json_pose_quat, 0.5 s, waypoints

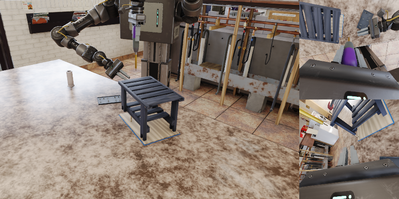R 359 -23 153, 16 90 -40, 68 -39 -62, 10. L 387 45 394, 3 -3 -100, -71 -70 0, 32. Base. Camera 1478 518 624, -85 -30 -44, -35 94 3
{"right": {"position": [0.359, -0.023, 0.153], "rotation": [0.482, -0.790, -0.272, -0.265], "gripper": 0.010}, "left": {"position": [0.387, 0.045, 0.394], "rotation": [0.007, 0.923, -0.384, 0.019], "gripper": 0.032}, "base": [0.000, 0.000, 0.000]}

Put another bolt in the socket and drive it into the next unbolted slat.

{"right": {"position": [0.354, -0.021, 0.124], "rotation": [0.404, -0.912, 0.018, -0.065]}, "left": {"position": [0.420, 0.128, 0.390], "gripper": 0.000}}
